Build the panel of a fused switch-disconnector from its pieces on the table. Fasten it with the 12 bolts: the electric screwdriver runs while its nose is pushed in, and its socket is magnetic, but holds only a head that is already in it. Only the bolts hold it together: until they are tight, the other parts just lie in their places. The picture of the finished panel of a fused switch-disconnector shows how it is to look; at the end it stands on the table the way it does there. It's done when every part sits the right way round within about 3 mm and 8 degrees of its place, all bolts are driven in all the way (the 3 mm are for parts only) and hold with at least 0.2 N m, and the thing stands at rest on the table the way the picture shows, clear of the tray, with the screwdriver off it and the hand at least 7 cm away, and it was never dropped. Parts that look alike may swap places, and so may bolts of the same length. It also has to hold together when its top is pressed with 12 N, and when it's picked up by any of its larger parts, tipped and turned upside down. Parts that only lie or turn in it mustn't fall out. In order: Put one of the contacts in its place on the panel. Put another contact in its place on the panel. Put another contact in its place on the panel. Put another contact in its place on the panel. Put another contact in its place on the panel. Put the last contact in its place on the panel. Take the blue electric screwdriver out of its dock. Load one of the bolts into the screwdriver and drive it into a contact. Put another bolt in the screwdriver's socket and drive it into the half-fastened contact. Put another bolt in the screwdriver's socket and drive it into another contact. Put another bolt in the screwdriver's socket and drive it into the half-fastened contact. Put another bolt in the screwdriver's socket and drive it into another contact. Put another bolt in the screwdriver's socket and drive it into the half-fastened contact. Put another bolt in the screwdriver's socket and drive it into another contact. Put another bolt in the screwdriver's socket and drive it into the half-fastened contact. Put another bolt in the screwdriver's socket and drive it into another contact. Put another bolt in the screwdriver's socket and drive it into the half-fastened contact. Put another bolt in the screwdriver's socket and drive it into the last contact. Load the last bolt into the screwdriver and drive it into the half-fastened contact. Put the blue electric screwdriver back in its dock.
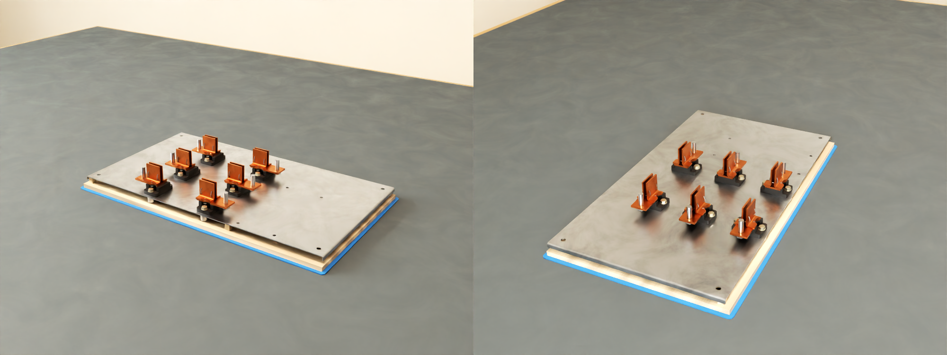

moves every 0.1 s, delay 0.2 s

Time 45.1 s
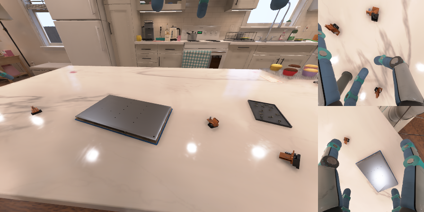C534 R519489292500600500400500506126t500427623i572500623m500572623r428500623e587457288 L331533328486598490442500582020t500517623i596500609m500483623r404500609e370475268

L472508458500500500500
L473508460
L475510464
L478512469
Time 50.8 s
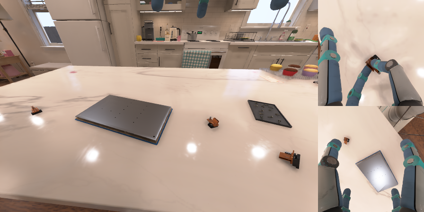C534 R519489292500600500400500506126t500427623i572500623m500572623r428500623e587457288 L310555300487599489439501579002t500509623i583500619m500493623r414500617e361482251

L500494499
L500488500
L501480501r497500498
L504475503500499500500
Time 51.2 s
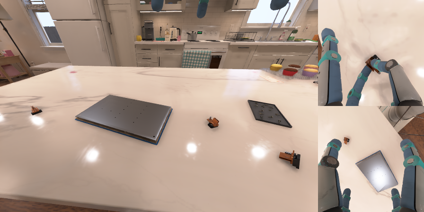C534 R519489292500600500400500506126t500427623i572500623m500572623r428500623e587457288 L310553300487599489439501579002t500509623i583500619m500493623r416500618e360481250

L511474509500496500500
L519477516501494500500
L527483521501492499500
L532487525501490499500
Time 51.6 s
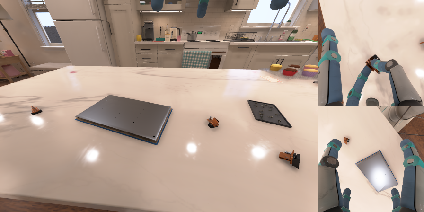C534 R519489292500600500400500506126t500427623i572500623m500572623r428500623e587457288 L316543306487599489434500575002t500509623i583500619m500493623r415500617e359476250

L536489528501489500500
L538490529501490500500
L538490527501497499500
L538491524500506497500
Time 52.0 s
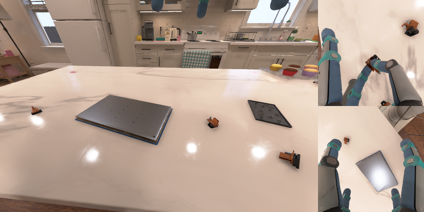C534 R519489292500600500400500506126t500427623i572500623m500572623r428500623e587457288 L332539318490599489424499565002t500509623i583500619m500493623r415500617e362475255

L537493517499520495500
L537496512498534494500
L537497508497544493500
L537498507497548493500
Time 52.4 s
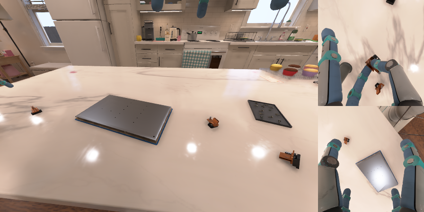C534 R519489292500600500400500506126t500427623i572500623m500572623r428500623e587457288 L348537325493599490453506588002t500509623i583500619m500493623r415500617e364475259

L537498507498549493500
L538498506498549492500
L538498505498550492500
L537498505499550493500
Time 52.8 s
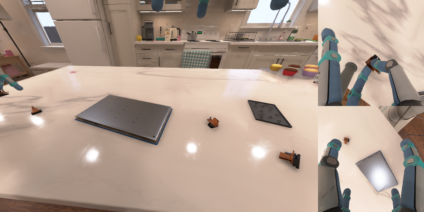C534 R519489292500600500400500506126t500427623i572500623m500572623r428500623e587457288 L362537328496599491516510598002t500509623i583500619m500493623r415500617e365475261

L536498506500550493500m500508496
L537498506500550492500
L536498506500549493500
L534498506501547493500
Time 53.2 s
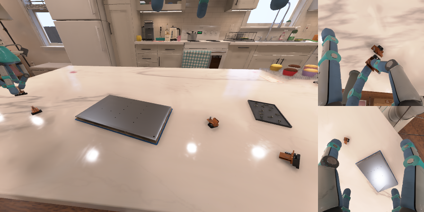C534 R519489292500600500400500506126t500427623i572500623m500572623r428500623e587457288 L378537331500600492579505561002t500509623i583500619m500493623r415500617e367477264

L535498506502547493500
L537499505502549493500
L537499505503550494500
L537498506503550493500
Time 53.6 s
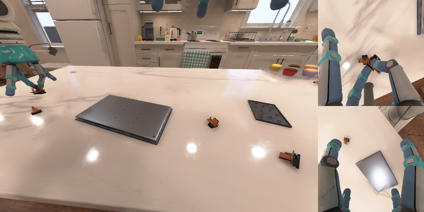C534 R519489292500600500400500506126t500427623i572500623m500572623r428500623e587457288 L395537335505600492599494484002t500509623i583500619m500493623r415500617e371479269

L537497506504550493500
L536498506504550494500
L537498507505550494500
L537498507505550493500
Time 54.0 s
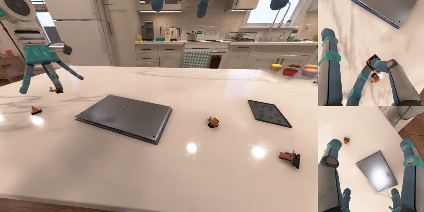C534 R519489292500600500400500506126t500427623i572500623m500572623r428500623e587457288 L411537338509599493561490421002t500509623i583500619m500493623r415500617e376481275

L537497506506550493500
L537498505506548494500
L539498502506541495500
L540500498504531497500
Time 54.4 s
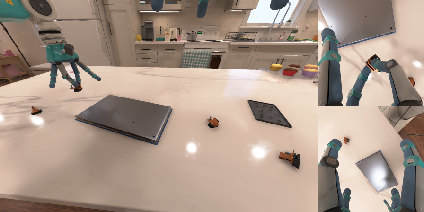C534 R518489292500600500400500506126t500427623i572500623m500572623r428500623e587457288 L425537341513599494501494400002t500509623i583500619m500493623r415500617e384483281

L544500492503520498500
R500498499 L546501488502509499500
L545502485
L543503485
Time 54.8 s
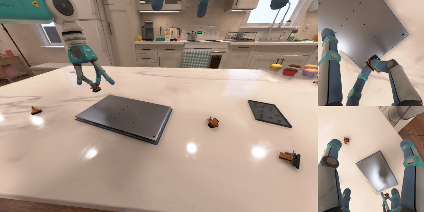C534 R519489292500600500400500506126t500427623i572500623m500572623r428500623e587457288 L446538338514599494468499405002t500509623i583500619m500493623r415500617e391485285

L541503485500500499500
L538505486
L529510489
L519514492
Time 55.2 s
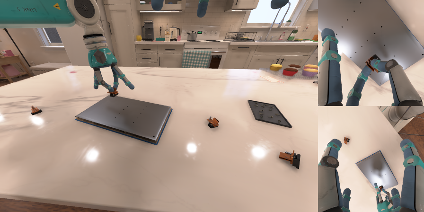C534 R519489292500600500400500506126t500427623i572500623m500572623r428500623e587457288 L463540333515599494468499405002t500509623i583500619m500493623r415500617e399488289

L509513496
L502509498
L500504499
hold
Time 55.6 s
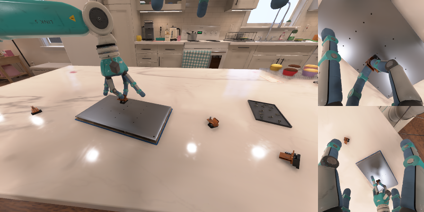C534 R519489292500600500400500506126t500427623i572500623m500572623r428500623e587457288 L467545332515599494468499405002t500509623i583500619m500493623r415500617e402491290

hold
hold
hold
hold
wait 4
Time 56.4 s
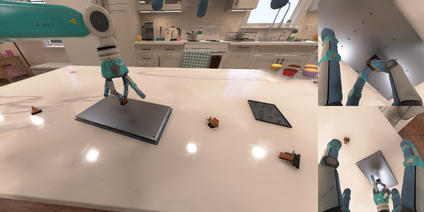C534 R519489292500600500400500506126t500427623i572500623m500572623r428500623e587457288 L467546332515599494468499405002t500509623i583500619m500493623r415500617e402491289

hold
hold
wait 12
L500500499500500501500
L500504499
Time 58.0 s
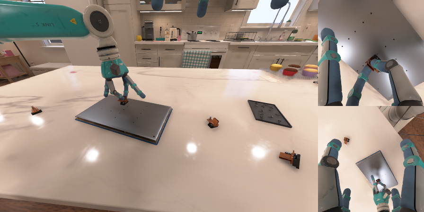C534 R519489292500600500400500506126t500427623i572500623m500572623r428500623e587457288 L467546332515599494468499405002t500509623i583500619m500493623r415500617e402491289

L501507499501500502500
L501510499
L501509499
L500505499500499501500
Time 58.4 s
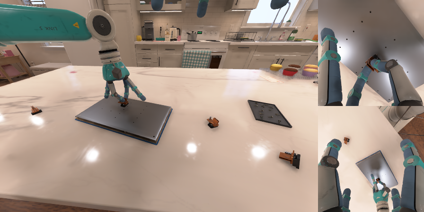C534 R519489292500600500400500506126t500427623i572500623m500572623r428500623e587457288 L467550332513599495468499405002t500509623i583500619m500493623r415500617e404492290

L500502499
Lt500494497
L501500499
hold
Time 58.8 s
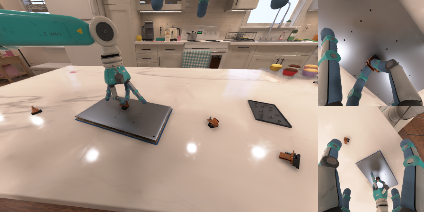C534 R519489292500600500400500506126t500427623i572500623m500572623r428500623e587457288 L467551332512599495469499405002t500509623i583500619m500493623r415500617e404493290

hold
hold
hold
hold
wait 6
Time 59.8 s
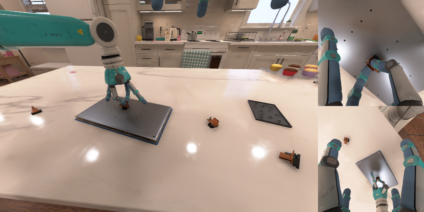C534 R519489292500600500400500506126t500427623i572500623m500572623r428500623e587457288 L467551332512599495469499405002t500508623i585500618m500493623r415500617e404493290

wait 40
Lt500497498i501500499m500504498r499500500
Lt500499500i501500500m500501500
Lt500501500m500499500
Lt500503500i501500499m500497500
Lt500504500m500496500r501500501
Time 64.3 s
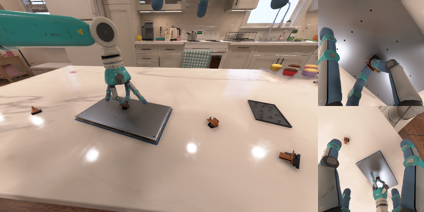C534 R519489292500600500400500506126t500427623i572500623m500572623r428500623e587457288 L467551332512599495469499405004t500510623i585500618m500492623r414500617e404493290

Lt500507500i503500498m500491500r498500499
Li507500495r494500496
L500499499t500504500i509500494
Li508500494
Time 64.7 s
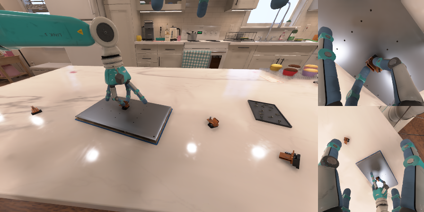C534 R519489292500600500400500506126t500427623i572500623m500572623r428500623e587457288 L467551332512599495469499405017t500516623i587500616m500485623r412500616e404493290

Lr497500497
Li503500497r497500497
Lr496500497
Lr496500497
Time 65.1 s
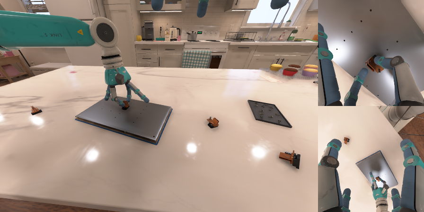C534 R519489292500600500400500506126t500427623i572500623m500572623r428500623e587457288 L467552332512599495469499405021t500517623i595500610m500483623r410500614e404493290

hold
L499496499r497500497
L499493499r497500497
L500489499r497500497
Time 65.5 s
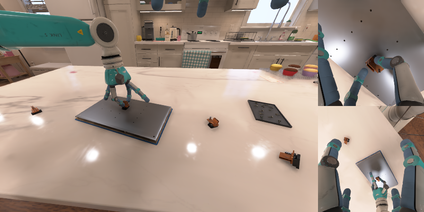C534 R519489292500600500400500506126t500427623i572500623m500572623r428500623e587457288 L467551332512599495469499405021t500517623i596500609m500483623r407500611e404493290

L500483499
L500478500e499494502
L500476500
L500478499
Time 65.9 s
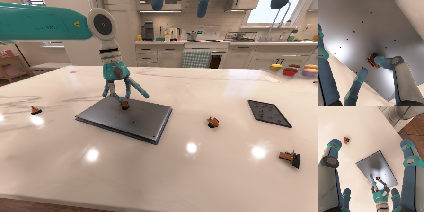C534 R519489292500600500400500506126t500427623i572500623m500572623r428500623e587457288 L467544332512599495469499405021t500517623i596500609m500483623r408500612e403490290

L500482499
L500488499
hold
hold
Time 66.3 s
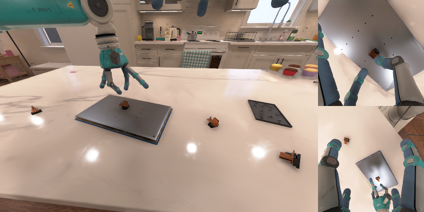C534 R519489292500600500400500506126t500427623i572500623m500572623r428500623e587457288 L467538332512599495469499405021t500517623i596500609m500483623r408500612e403487291

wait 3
Ri501500499r499500499
Ri507500497r493500497
Ri512500494r488500494
Ri519500489r481500489
hold
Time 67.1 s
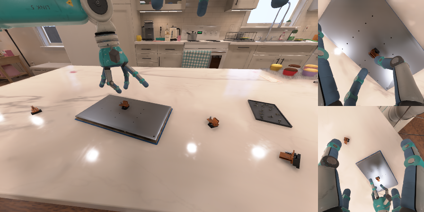C534 R519489292500600500400500506126t500427623i578500621m500572623r422500621e587457288 L467538332512599495469499405021t500517623i596500609m500483623r408500612e403487291

Ri511500492r489500492
Ri507500494r493500494
hold
hold
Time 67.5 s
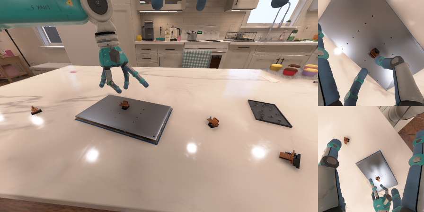C534 R519489292500600500400500506126t500427623i593500611m500572623r407500611e587457288 L467538332512599495469499405021t500517623i596500609m500483623r408500612e403487291

Ri501500499r499500499
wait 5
B500500497
R504499498500501500500 L505498501500502500500 B500500485
R511499496500504500500 L516498503500504500500 B500500466
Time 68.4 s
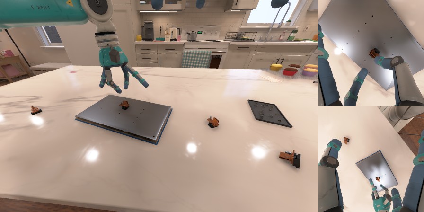C534 R519489292500600500400500506126t500427623i596500608m500572623r404500608e587457288 L467538332512599495469499405021t500517623i596500609m500483623r408500612e403487291

R518498494500506500500 L527498504500506500500 B500499454
R518499495500505500500 L527499504501505500500 B500498455
R509499498 L512499501 B500496467
R497498501500498500500 L494498498500498500500
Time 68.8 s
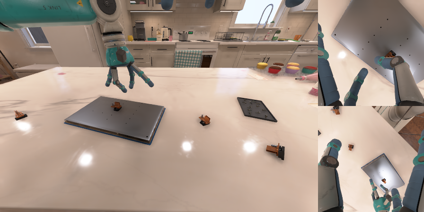C534 R527489298500600500402500518126t500427623i596500608m500572623r404500608e596457288 L480538344511599493458499409021t500517623i596500609m500483623r408500612e416487309

R488497502500495500500 L481498495500495500500
R486498502500495500500 L479498493500495500500
R491499501500497500500 L486499495500497500500
R497499501 L494499498500498500500
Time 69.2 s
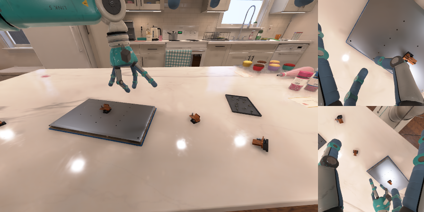C534 R521489295500600500401500510126t500427623i596500608m500572623r404500608e589458290 L471538337512599495465499406021t500517623i596500609m500483623r408500612e405488298

R499499500501499500500 L498498499
L498498499
hold
hold
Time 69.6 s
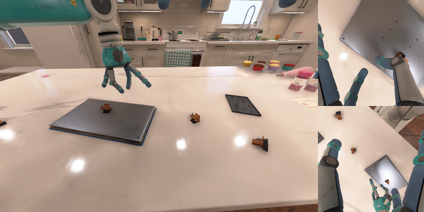C534 R519490295500600500400500508126t500427623i596500608m500572623r404500608e588458290 L469538337512599495467499406021t500517623i596500609m500483623r408500612e403488298

hold
B500500500
hold
hold
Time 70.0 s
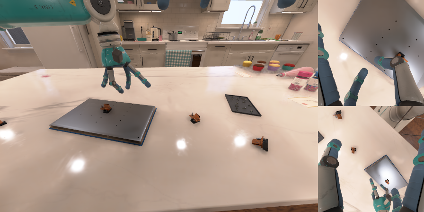C534 R519490296500600501400500508126t500427623i596500608m500572623r404500608e588458290 L468539337512599495467499406021t500517623i596500609m500483623r408500612e403488297

hold
hold
hold
hold
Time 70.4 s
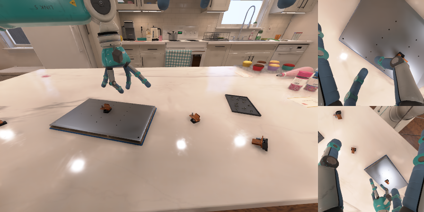C534 R521489300500600501400500508126t500427623i596500608m500572623r404500608e589457294 L470538341512599495467499406021t500517623i596500609m500483623r408500612e405487303

hold
hold
hold
hold
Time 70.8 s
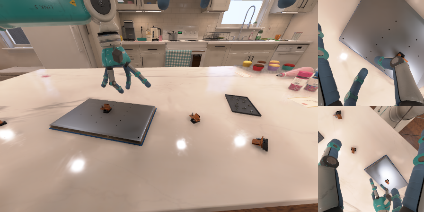C534 R519490296500600501400500508126t500427623i596500608m500572623r404500608e588458290 L468539337512599495467499406021t500517623i596500609m500483623r408500612e403488298

Rt500501500m500499500
R503501499t500509500m500491500e505497498
R509503499500502500500t500512500m500488500e512492495
R519508498501504499500t500511500m500489500e523489491
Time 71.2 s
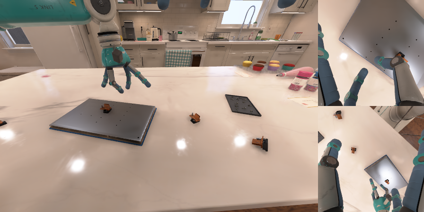C534 R520490296500600501400499508126t500430624i596500608m500570624r404500608e588457290 L468539337512599495467499406021t500517623i596500609m500483623r408500612e403488298

R529513498501506499500t500508499m500490499e532490487
R538519498501508499500t500506500m500489500
R543522498502509499500t500505500m500489500
R544522498502509499500t500506500m500488500
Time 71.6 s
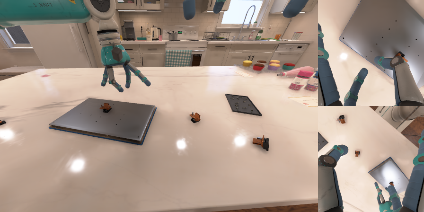C534 R529494296501600502401500515101t500442623i596500608m500557623r404500608e601454286 L468538337512599495467499406021t500517623i596500609m500483623r408500612e403487298

R542520497501509499500t500507500m500489500
R541520497501509498500t500508500m500489500
R541521498502509498500t500508500m500488500
R544522498502509499500t500508500m500488500
